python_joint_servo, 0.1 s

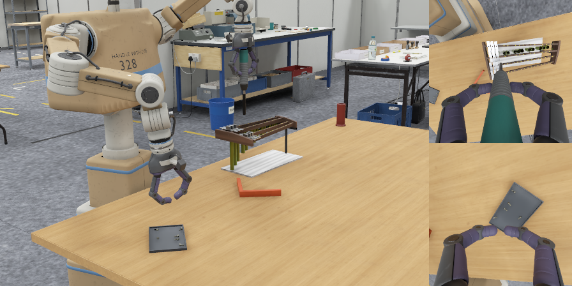R joints 77 54 -91 85 -69 -2 -120, 419 -374 105, 8 15 -99, -49 -86 -17, 10, tips 0 -13 130, 0 13 131. L joints 133 24 -118 103 -73 35 50, 387 218 345, 0 0 -100, 42 91 0, 24, tips 0 21 130, 0 -19 131. Torso joints 545. Base. Camera 1088 -1554 640, -40 87 -27, 91 41 -3
right.servo_j([1.352, 0.940, -1.584, 1.487, -1.209, -0.037, -2.100])
right.gripper.move(0.010)
right.move_thumb(0.000, -0.013, 0.130)
right.move_index(0.000, 0.013, 0.131)
left.servo_j([2.315, 0.413, -2.065, 1.790, -1.266, 0.607, 0.867])
left.gripper.move(0.024)
left.move_thumb(0.000, 0.021, 0.130)
left.move_index(0.000, -0.019, 0.131)
torso.move(0.545)
base.move(0.000, 0.000, 0.000)

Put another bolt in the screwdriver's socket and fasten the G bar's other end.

right.servo_j([1.316, 0.823, -1.670, 1.367, -1.173, -0.086, -2.308])
left.servo_j([2.317, 0.413, -2.064, 1.789, -1.267, 0.609, 0.866])
left.gripper.move(0.009)
left.move_thumb(0.000, 0.008, 0.122)
left.move_index(0.000, 0.001, 0.119)
